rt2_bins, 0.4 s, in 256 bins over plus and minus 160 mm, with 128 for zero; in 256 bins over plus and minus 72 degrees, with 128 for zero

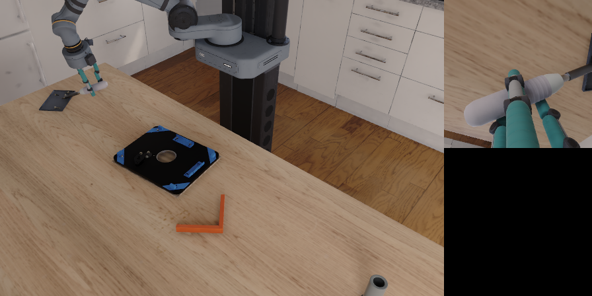R 454 -359 818, -21 -6 -98, 93 -33 -18, 45. Base. Camera 1132 963 1651, -57 -52 -64, -67 74 0

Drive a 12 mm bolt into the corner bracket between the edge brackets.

0 132 123 128 128 128 128 195 128 128 128
